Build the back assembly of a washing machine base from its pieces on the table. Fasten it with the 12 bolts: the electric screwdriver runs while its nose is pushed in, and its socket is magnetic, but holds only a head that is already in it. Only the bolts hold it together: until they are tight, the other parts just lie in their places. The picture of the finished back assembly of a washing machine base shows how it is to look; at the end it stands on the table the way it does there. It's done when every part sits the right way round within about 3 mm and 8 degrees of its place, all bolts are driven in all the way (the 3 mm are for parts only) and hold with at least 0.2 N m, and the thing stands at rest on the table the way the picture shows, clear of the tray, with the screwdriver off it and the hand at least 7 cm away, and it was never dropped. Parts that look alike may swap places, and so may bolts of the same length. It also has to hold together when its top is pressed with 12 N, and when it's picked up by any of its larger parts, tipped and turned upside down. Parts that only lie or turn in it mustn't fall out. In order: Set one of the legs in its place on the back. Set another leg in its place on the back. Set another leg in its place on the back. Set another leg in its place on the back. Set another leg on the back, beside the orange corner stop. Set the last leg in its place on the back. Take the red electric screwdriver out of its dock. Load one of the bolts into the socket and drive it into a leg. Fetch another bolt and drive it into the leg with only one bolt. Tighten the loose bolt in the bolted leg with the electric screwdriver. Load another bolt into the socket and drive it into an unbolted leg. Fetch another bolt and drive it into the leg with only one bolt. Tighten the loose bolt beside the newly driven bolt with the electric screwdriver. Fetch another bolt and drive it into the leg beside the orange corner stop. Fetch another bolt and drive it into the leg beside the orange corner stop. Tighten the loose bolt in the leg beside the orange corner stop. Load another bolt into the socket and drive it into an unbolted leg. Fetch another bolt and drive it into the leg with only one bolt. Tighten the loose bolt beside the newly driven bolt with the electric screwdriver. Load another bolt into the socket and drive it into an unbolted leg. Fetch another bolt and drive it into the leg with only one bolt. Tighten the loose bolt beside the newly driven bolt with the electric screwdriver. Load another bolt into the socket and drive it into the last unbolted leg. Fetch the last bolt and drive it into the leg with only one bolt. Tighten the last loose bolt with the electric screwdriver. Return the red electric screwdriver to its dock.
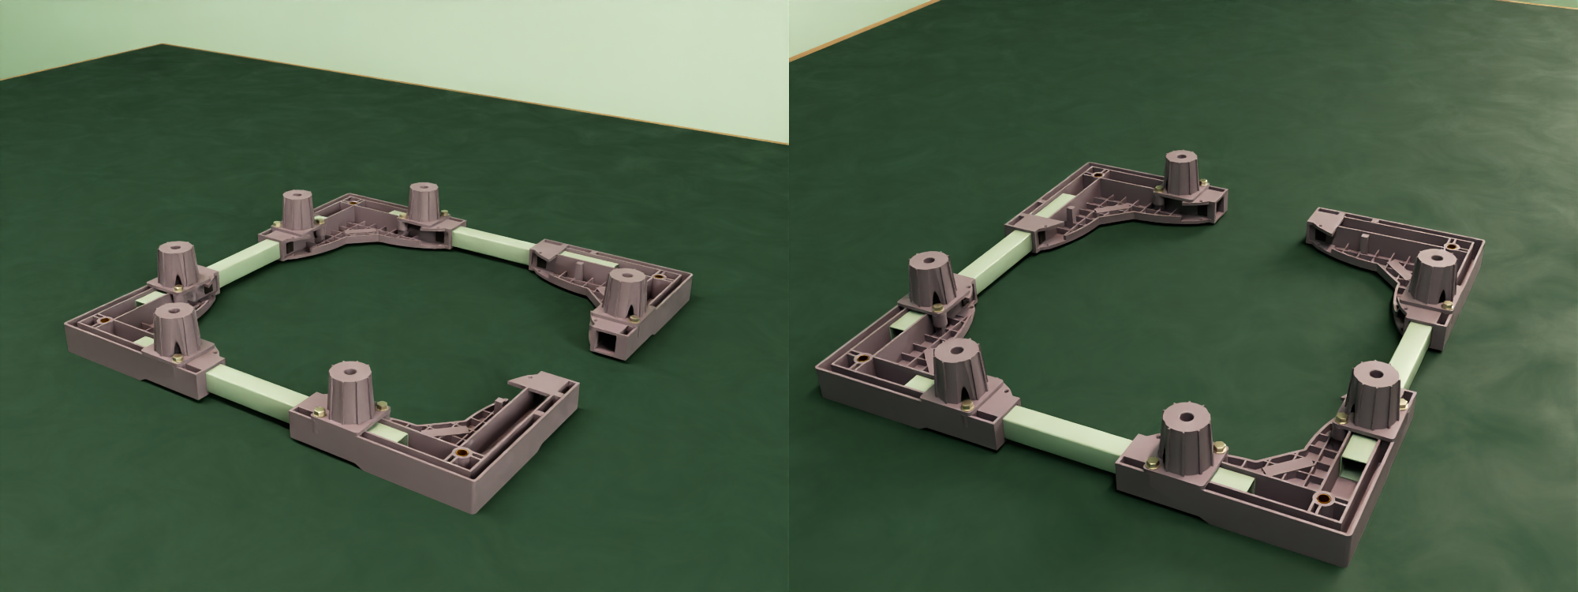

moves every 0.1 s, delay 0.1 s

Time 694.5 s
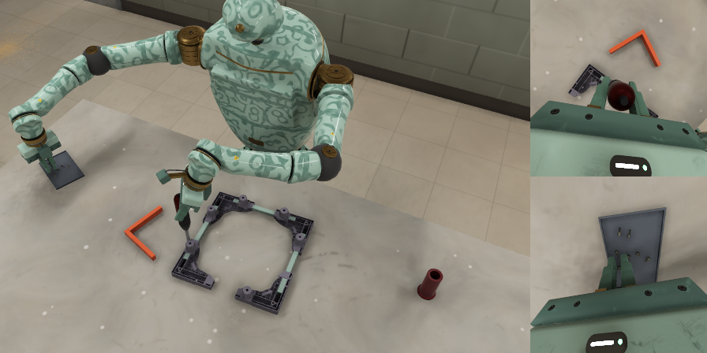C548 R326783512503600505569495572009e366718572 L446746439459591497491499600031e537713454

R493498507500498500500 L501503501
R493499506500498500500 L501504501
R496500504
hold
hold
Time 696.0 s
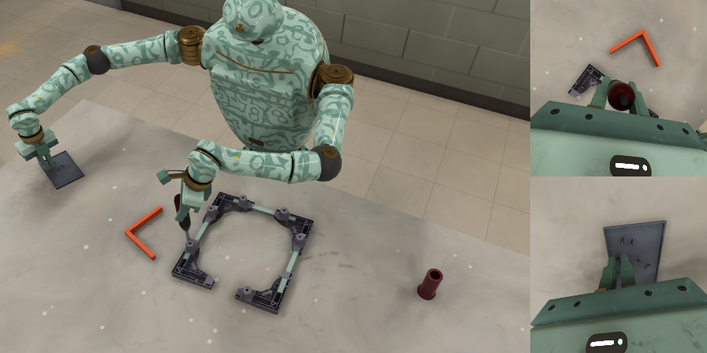C548 R323783515503600505567495574009e366718572 L446747439459591497491500600031e537714454

R500499501
L501498501
hold
hold
hold
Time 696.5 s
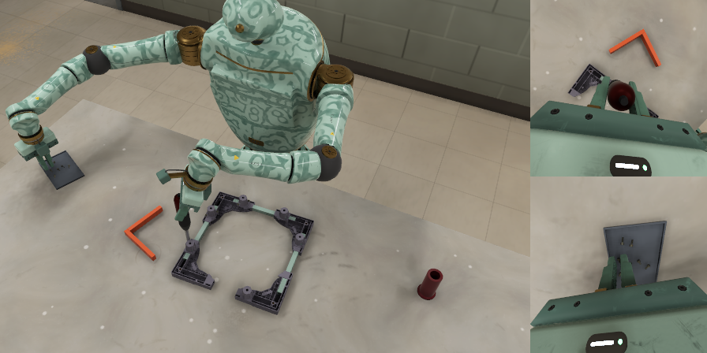C548 R323783515503600505567495574009e366718572 L446747439459591497491500600031e537714454

hold
hold
hold
hold
hold
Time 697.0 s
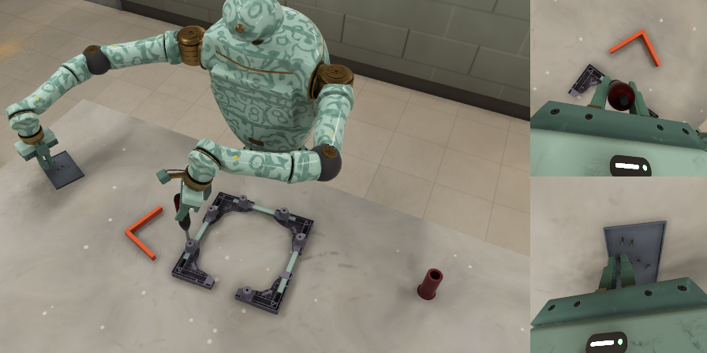C548 R323783515503600505567495574009e366718572 L446747439459591497491500600031e537714454

hold
hold
hold
hold
hold
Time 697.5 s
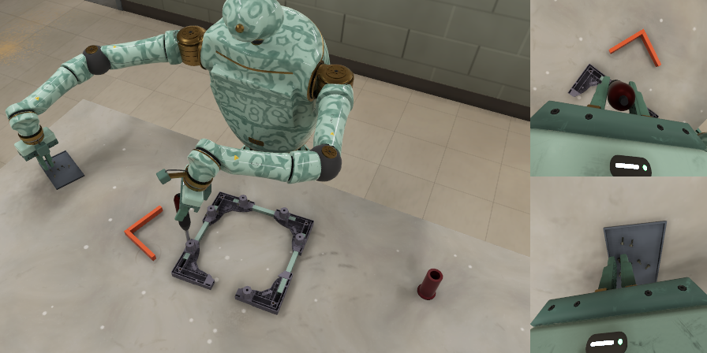C548 R323783515503600505567495574009e366718572 L446747439459591497491500600031e537713454

hold
hold
hold
hold
hold
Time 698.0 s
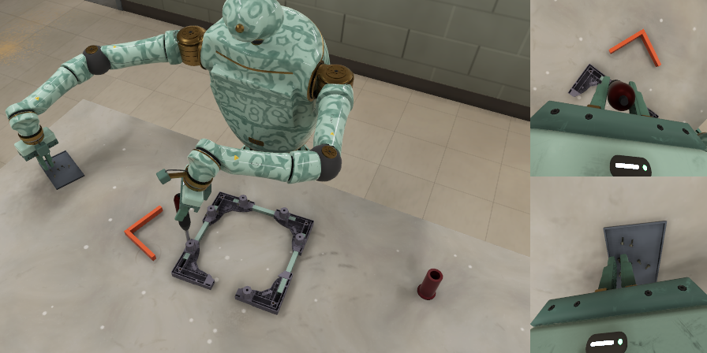C548 R323783515503600505567495574009e366718572 L446747439459591497491500600031e537713454

hold
hold
hold
hold
hold
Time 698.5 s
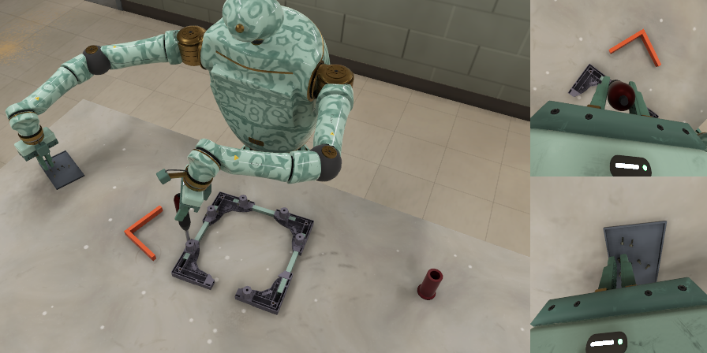C548 R323783515503600505567495574009e366718572 L446747439459591497491500600031e537713454

hold
hold
hold
hold
hold
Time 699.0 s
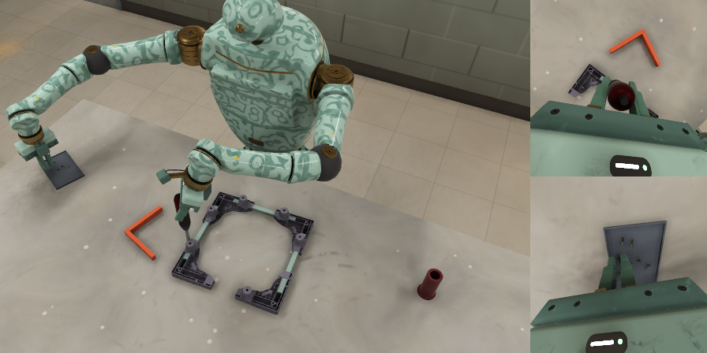C548 R323783515503600505567495574009e366718572 L446747439459591497491500600031e537713454

hold
hold
hold
hold
hold
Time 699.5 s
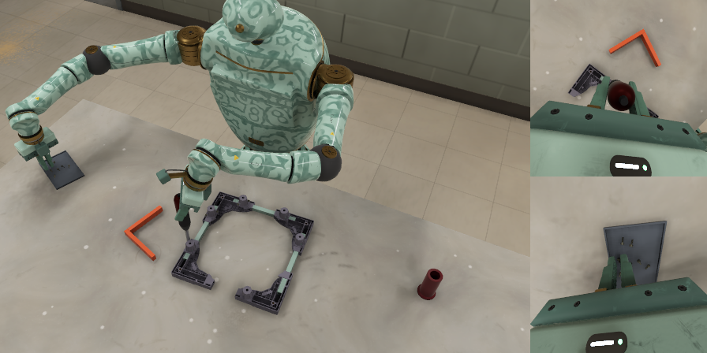C548 R323783515503600505567495574009e366718572 L446747439459591497491500600031e537713454

hold
hold
hold
hold
hold
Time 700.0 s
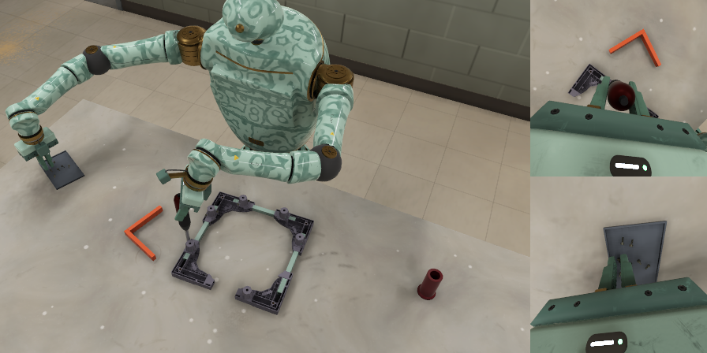C548 R323783515503600505567495574009e366718572 L446747439459591497491500600031e537713454

hold
hold
hold
hold
hold
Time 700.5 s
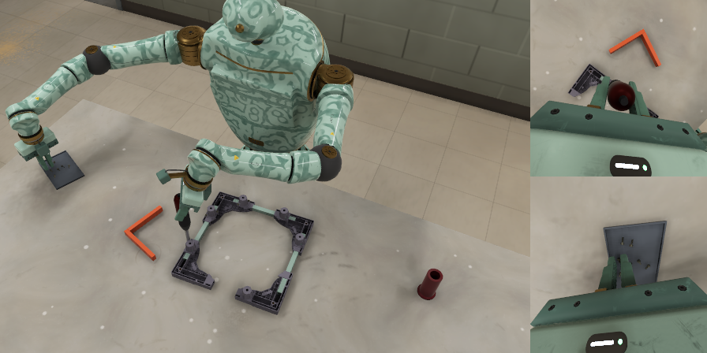C548 R323783515503600505567495574009e366718572 L446747439459591497491500600031e537713454

hold
hold
hold
hold
hold
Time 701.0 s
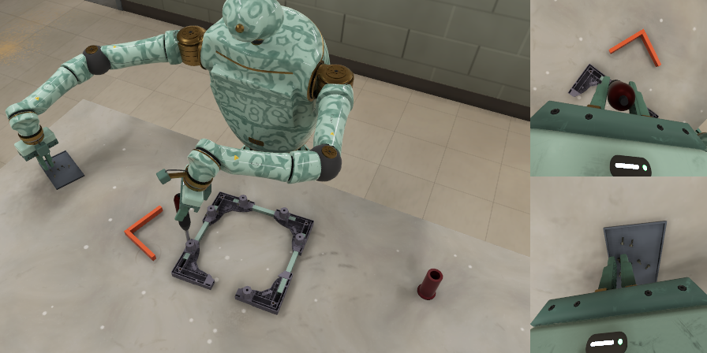C548 R323783515503600505567495574009e366718572 L446747439459591497491500600031e537713454

hold
hold
hold
hold
hold
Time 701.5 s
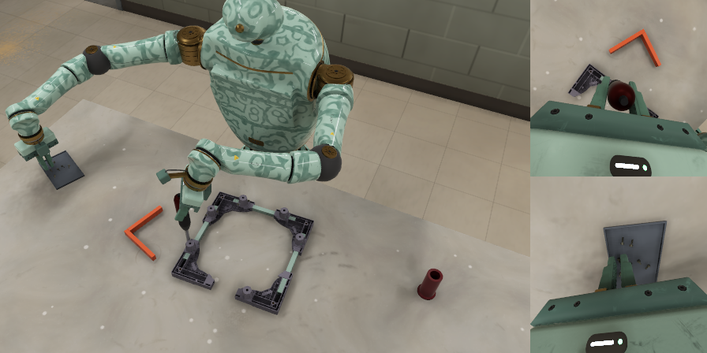C548 R323783515503600505567495574009e366718572 L446747439459591497491500600031e537713454

hold
hold
hold
hold
hold
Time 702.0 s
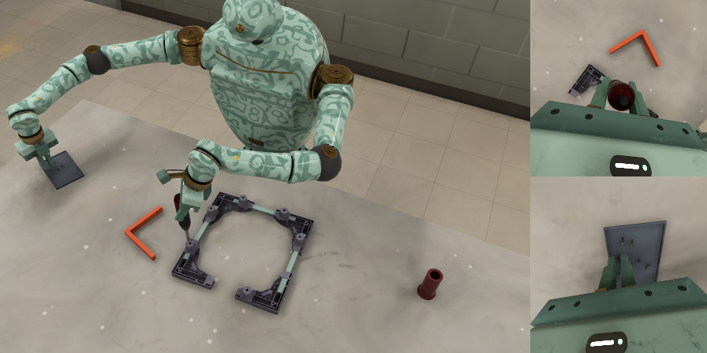C548 R323783515503600505567495574009e366718572 L446747439459591497491500600031e537713454

hold
hold
hold
hold
hold
